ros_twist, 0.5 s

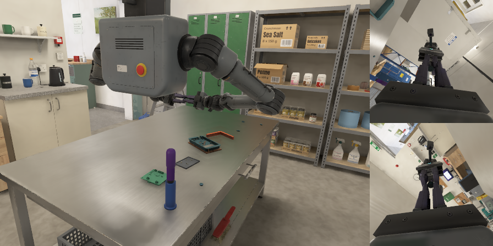R 440 77 288, 0 100 0, -50 0 -86, 13. L 455 102 279, 0 -100 0, 50 0 87, 21. Base. Camera -740 -631 561, 82 49 -29, 52 -85 3

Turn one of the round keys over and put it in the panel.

right_twist: {linear: {x: 0.000, y: 0.000, z: 0.000}, angular: {x: 0.00, y: 0.00, z: 0.00}}
right_gripper: {position: 0.028}
left_twist: {linear: {x: 0.000, y: 0.000, z: 0.000}, angular: {x: 0.00, y: 0.00, z: 0.00}}
left_gripper: {position: 0.013}
cmd_vel: {linear: {x: 0.000, y: 0.000}, angular: {z: 0.000}}
